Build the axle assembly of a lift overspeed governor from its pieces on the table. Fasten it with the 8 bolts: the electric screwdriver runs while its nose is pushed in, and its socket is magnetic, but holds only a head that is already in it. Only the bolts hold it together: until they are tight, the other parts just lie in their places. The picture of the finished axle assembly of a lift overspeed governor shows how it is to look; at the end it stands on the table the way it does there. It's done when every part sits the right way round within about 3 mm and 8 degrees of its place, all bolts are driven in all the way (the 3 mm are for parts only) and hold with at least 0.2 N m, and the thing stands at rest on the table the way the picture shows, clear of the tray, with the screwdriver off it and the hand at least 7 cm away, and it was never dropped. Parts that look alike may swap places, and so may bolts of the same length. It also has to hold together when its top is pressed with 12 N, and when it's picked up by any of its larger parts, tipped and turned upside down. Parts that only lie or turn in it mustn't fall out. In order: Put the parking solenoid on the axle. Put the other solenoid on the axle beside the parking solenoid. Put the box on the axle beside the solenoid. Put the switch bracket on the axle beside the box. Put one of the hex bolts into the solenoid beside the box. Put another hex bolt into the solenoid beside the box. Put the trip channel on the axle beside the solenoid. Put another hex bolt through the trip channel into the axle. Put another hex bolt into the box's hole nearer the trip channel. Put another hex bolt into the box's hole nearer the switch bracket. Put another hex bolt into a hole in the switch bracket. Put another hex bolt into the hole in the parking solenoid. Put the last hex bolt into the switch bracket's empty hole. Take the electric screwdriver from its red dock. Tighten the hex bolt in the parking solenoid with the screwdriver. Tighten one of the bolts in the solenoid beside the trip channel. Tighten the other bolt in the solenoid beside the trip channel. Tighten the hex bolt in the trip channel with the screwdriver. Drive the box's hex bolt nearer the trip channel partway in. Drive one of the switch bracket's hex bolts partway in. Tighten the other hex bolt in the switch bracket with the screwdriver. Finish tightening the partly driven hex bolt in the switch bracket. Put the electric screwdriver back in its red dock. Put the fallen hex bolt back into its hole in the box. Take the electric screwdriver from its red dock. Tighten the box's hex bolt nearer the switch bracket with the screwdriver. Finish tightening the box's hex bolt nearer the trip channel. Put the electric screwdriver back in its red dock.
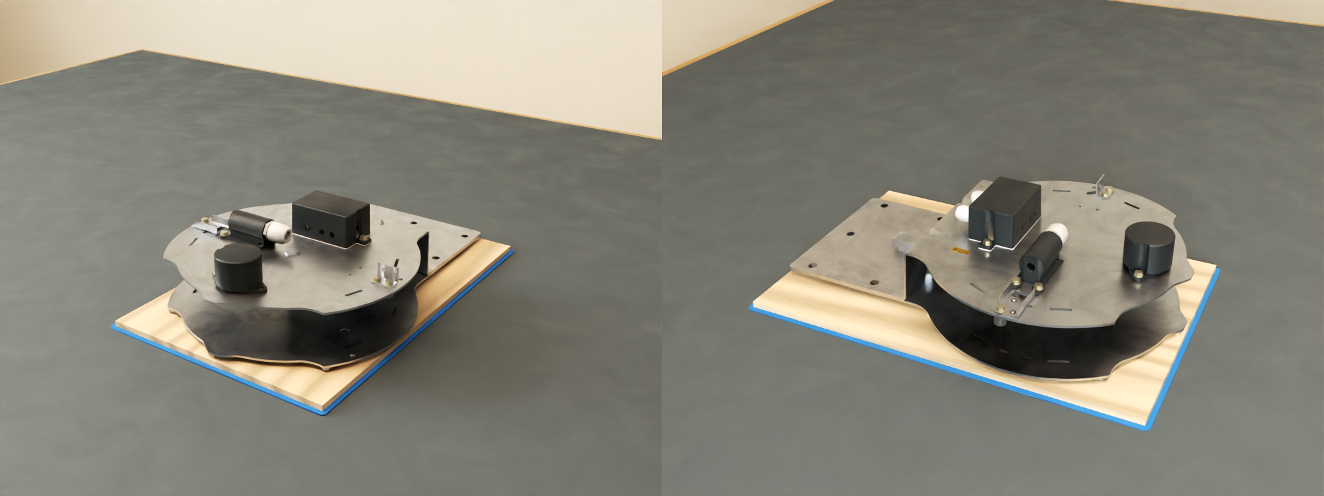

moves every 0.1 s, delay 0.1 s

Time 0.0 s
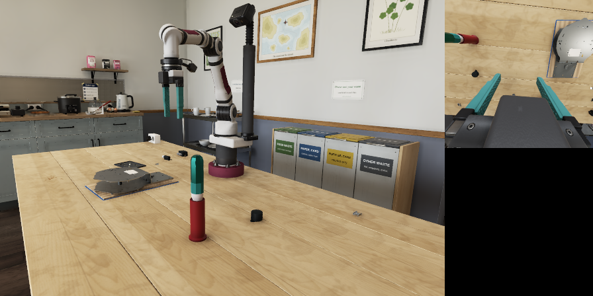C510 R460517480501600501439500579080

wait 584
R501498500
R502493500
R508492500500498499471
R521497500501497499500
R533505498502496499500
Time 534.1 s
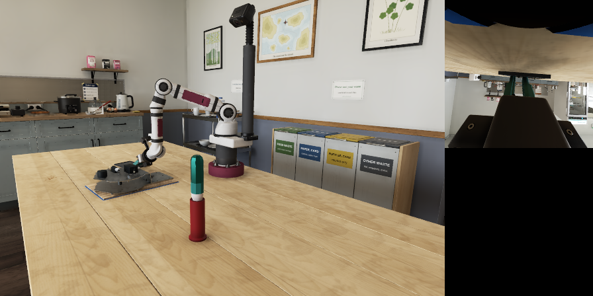C510 R389587603440543567425500433014

R500500500500500500496
R500500500500500500497
hold
hold
R500500500500500500497
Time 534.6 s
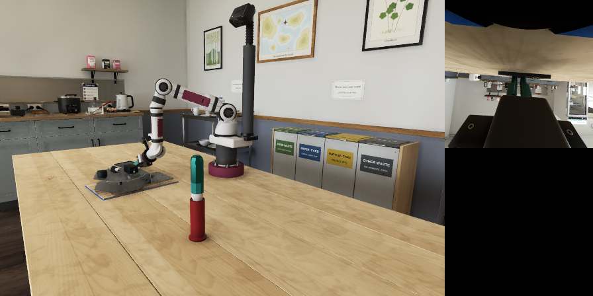C510 R389587603440543567425500433006

hold
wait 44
R500498500
R500493500
R500488499499502503500
R501483496495508508500
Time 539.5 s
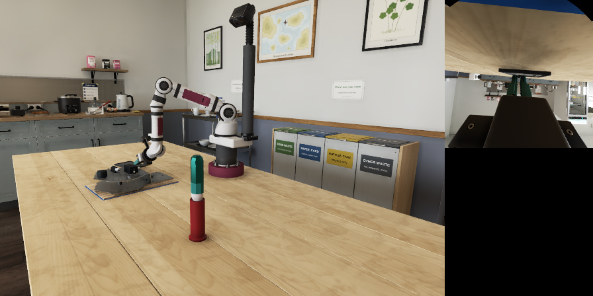C510 R389585603440543567425500434006

R503479492491513514500
R504478488489518520500
R505480484487520523500
R506482481486521524500
R508485479486521524500
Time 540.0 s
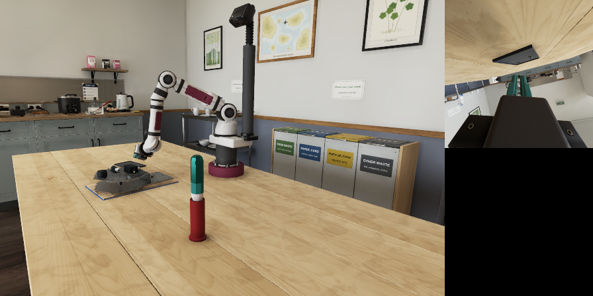C510 R392575597447539576416463460006

R508486477486521525500
R509488476486520525500
R509489476487520524500
R509490475487521524500
R510491473486521525500
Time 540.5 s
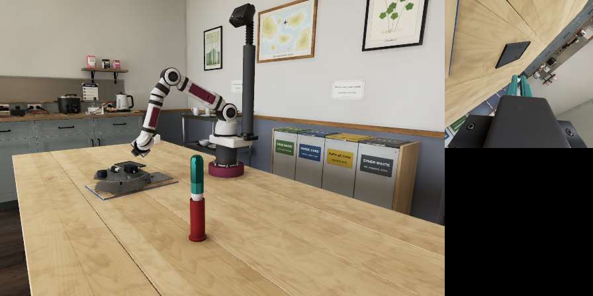C510 R397570583460537584436423504006

R510492472486521525500
R509493472487521524500
R508494471487521524500
R508494471487521524500
R508495472487522524500
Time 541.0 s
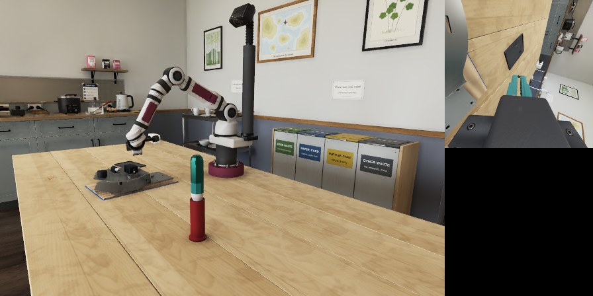C510 R401566567475543586485410541006

R507496472487523524500
R506496471487523523500
R506496472487523523500
R505497472487523522500
R504498471487524521500
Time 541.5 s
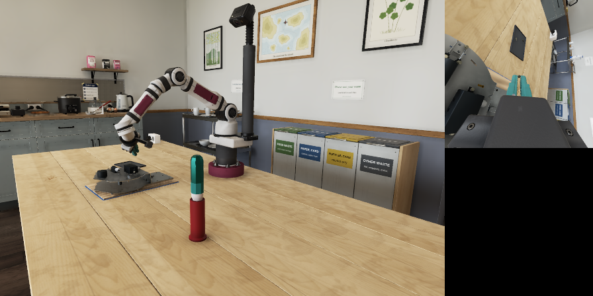C510 R404564551489556582542428555006

R504499469487525521500
R503500469487526521500
R503500469487526520500
R502501469487527518500
R502503468487528517500
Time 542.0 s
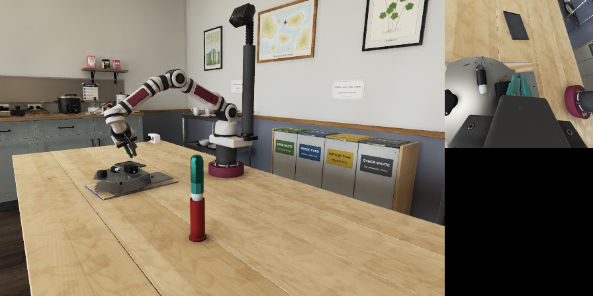C510 R405563534501571570586463537006

R501504468487528516500
R501504468487528515500
R501505468487529514500
R500506469486530512500
R500508470486531510500
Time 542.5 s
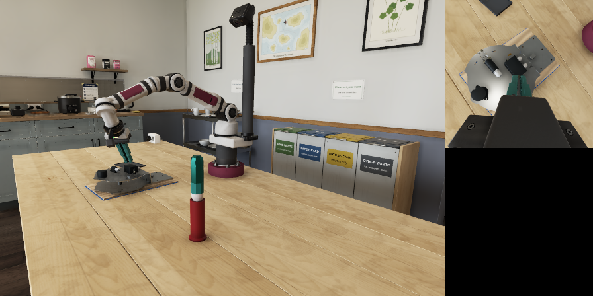C510 R405564519509585551600491496006

R500510471486532508500
R500512474486531506500
R500514479487529505500
R500516487490524503500
R500517494492517501500
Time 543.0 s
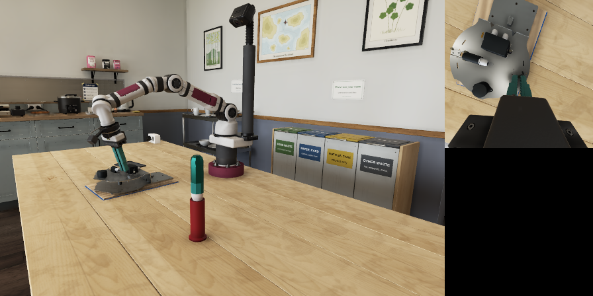C510 R406570505518596520581497441006

R500514498
R500508500
R500504501
hold
R500500500
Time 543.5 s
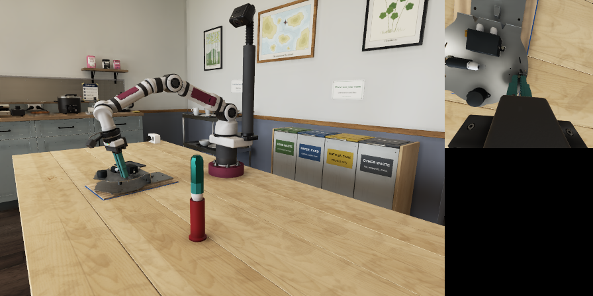C510 R406575504520597513574494433006

hold
hold
hold
R500500500500501500500
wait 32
R500501500
hold
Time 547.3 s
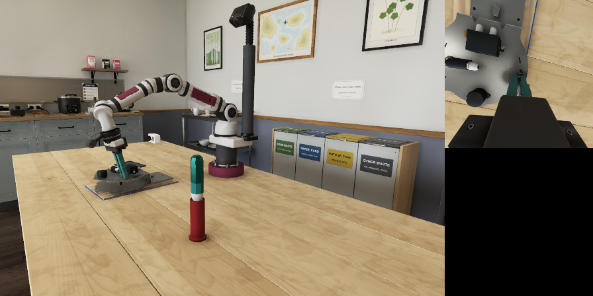C510 R406575504520597513574494432006

R500502500
hold
R500502500
R500502500
hold
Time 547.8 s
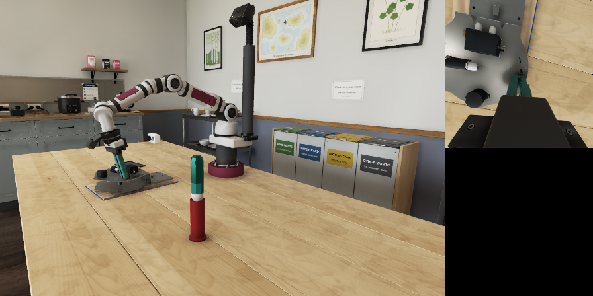C510 R406576504520597513574494432006

hold
hold
hold
hold
hold
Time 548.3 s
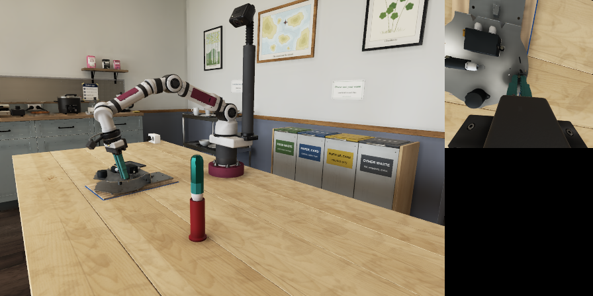C510 R406576504520597513574494432006

hold
hold
hold
hold
hold
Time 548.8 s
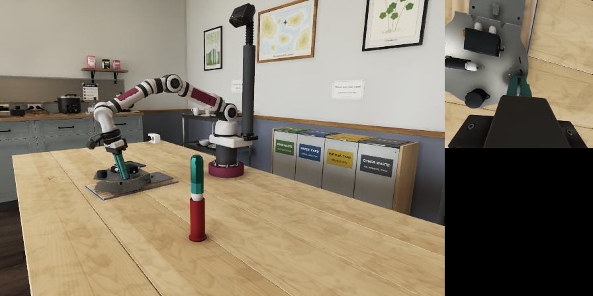C510 R406576504520597513574494432006

hold
hold
hold
hold
hold
